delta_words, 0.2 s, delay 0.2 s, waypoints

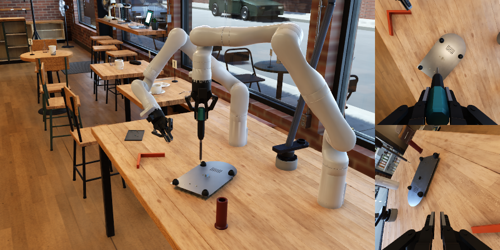R -92 701 1717, 48 64 -60, -75 66 10, 10. L 56 492 1444, 0 100 1, 100 0 5, 27. Camera 1576, 0 35 94, 100 0 0

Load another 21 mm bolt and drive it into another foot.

R left 49 up 1 away 68 tipaway 18 cw 16 tipright 9 L right 13 near 88 tipaway 0 close 10
